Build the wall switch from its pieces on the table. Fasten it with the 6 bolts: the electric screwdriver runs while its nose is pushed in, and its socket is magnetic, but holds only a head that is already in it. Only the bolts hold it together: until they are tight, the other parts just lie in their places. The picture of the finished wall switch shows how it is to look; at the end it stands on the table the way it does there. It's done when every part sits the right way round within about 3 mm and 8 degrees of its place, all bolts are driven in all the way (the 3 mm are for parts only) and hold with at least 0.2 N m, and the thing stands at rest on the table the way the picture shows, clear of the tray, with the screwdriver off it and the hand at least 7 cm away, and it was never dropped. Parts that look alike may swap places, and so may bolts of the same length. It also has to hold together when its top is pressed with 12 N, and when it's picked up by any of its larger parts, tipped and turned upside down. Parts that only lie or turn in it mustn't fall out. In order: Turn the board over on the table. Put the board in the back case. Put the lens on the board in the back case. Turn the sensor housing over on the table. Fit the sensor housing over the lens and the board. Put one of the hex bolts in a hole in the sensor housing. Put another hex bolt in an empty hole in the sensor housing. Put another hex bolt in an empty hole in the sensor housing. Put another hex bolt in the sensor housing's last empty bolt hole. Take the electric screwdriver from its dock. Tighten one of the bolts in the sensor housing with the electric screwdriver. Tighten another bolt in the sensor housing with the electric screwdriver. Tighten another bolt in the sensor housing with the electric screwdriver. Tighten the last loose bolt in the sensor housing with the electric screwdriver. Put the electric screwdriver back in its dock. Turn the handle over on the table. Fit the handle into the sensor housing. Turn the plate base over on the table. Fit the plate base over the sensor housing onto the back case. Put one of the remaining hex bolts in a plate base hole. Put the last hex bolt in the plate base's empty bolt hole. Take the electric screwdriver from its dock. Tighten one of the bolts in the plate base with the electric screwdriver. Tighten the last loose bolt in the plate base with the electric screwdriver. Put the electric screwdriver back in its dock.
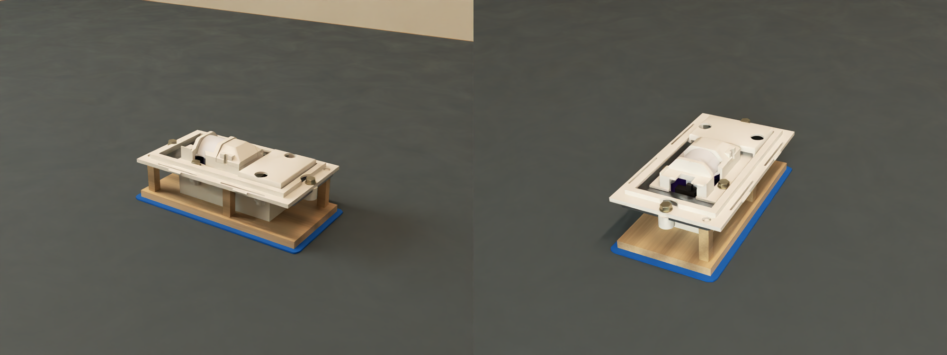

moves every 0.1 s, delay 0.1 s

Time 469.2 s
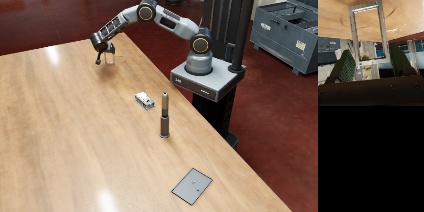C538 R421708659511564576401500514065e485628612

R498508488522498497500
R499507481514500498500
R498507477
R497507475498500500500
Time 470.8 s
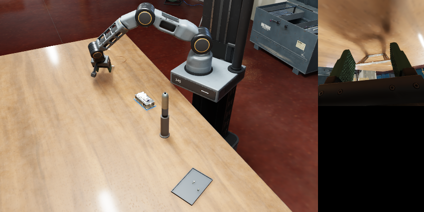C538 R417724629505590543401500511065e483630604

R498514492481500502500
R499513494483500502500
R500511496485500502500
R500509497487500501500
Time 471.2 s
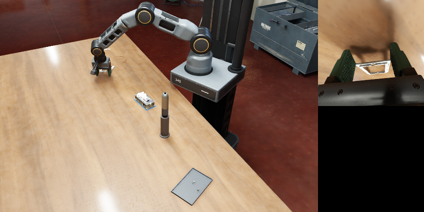C538 R416730626503598519401501511065e483631609

R500507498489501501500
R500506499491500501500
R500505499492500501518
hold
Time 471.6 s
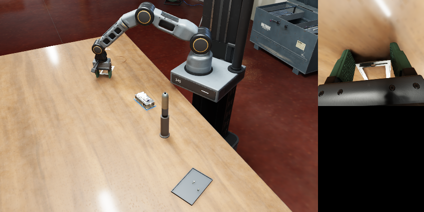C538 R416733625501600502401501511065e483633614

hold
hold
hold
hold
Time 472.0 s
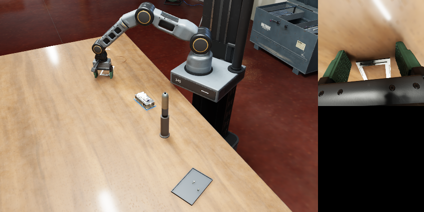C538 R416733625501600501401501511083e483633614

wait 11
R500493501
R500486504499500500504
R501481516
R502481528500500500500
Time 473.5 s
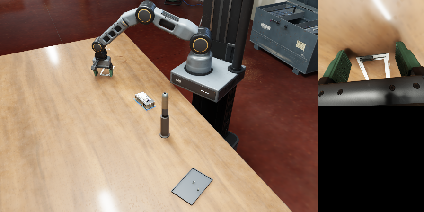C538 R417729628501600500401501511086e484630615

R502484532
R503488530500500500497
R503491523
R503493516
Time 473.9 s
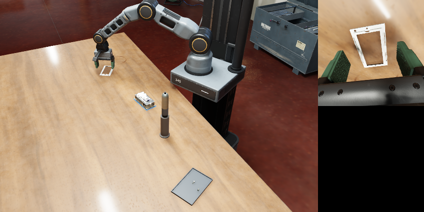C538 R418723639501600500401501512087e486629620

R502496508
hold
hold
hold
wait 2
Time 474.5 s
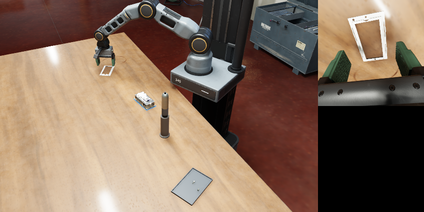C538 R418722642501600500401501511084e487628622

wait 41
R500502500
R500508501
R500514502
R501518503
R501518502
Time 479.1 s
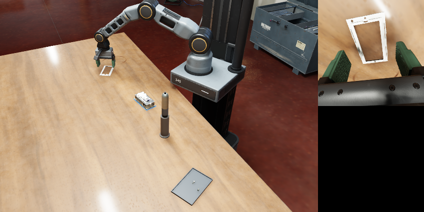C538 R418725642501600500401501511084e486630622

R501516501
R500513500
R500507500
R500502500
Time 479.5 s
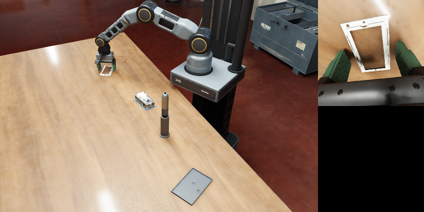C538 R419732643501600500401501511084e485634623

hold
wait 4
R500501500
R499502500500499501500
R499502500
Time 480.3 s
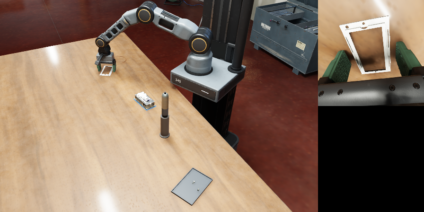C538 R419733643501600500401501511084e484634623

R500502500
R501502500
R500502500
R500503500
R500500500
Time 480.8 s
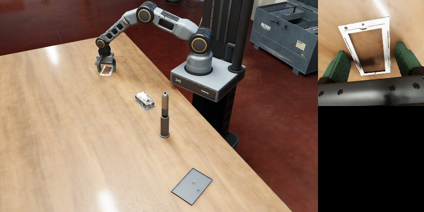C538 R418733643500600500401500511084e484635623

hold
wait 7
R500499499500501500495
hold
hold
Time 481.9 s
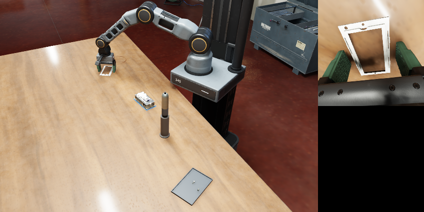C538 R418733643500600500401500511084e484634623

hold
R500500500500500500495
hold
R500500500500500500495
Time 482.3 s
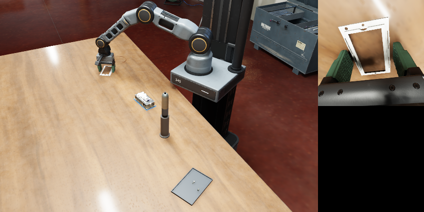C538 R418733643500600500401500511074e484634623

hold
R500500500500500500495
hold
R500500500500500500495
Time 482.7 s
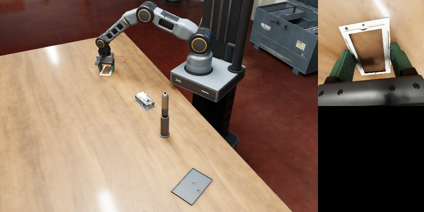C538 R418733643500600500401500511066e484635623

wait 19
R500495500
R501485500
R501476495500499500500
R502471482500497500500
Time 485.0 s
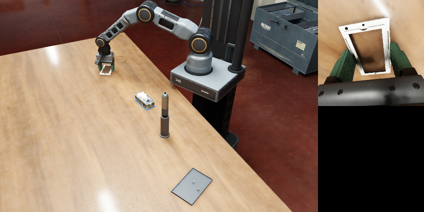C538 R418729643500600500401500511066e486631622

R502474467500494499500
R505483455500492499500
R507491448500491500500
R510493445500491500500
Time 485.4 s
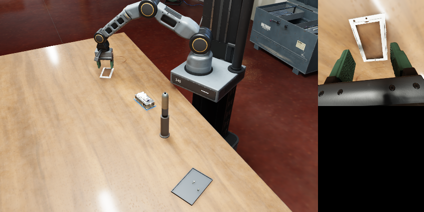C538 R420720628500600500400500502066e489622613

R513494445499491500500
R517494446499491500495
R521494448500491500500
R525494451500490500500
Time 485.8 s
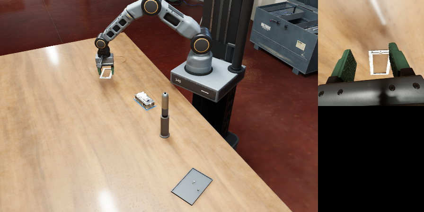C538 R425718607500600500400500490061e492616605

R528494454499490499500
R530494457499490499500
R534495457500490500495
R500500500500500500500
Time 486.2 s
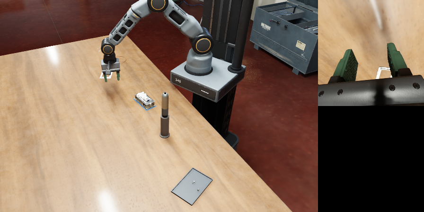C538 R437715587500600500403500476056e499609595

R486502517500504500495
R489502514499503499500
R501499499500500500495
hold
